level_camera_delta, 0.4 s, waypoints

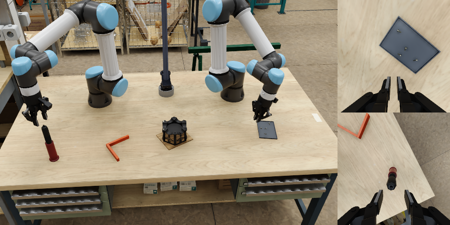R -593 903 1132, 1 100 0, -45 1 -89, 46. L 470 1073 1344, -15 99 7, 51 14 -85, 13. Camera 1168, -1 61 79, 100 1 0

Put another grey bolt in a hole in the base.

R500500500500500500500 L564527512490532485500
